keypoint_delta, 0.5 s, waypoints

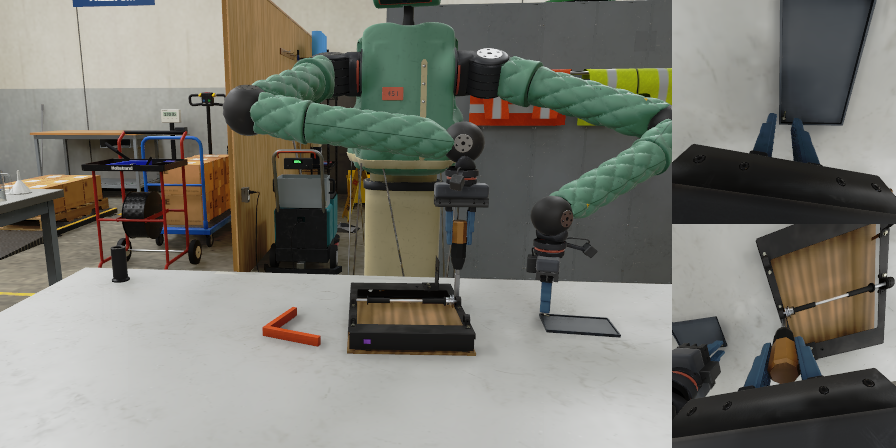R 268 284 1153, 0 100 -3, -99 0 10, 31. L 477 446 1175, 1 100 -1, -39 -1 -92, 22. Camera 475, 0 21 98, 100 0 0

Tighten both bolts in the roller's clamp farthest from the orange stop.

R500492501490500501509500499 L500500500
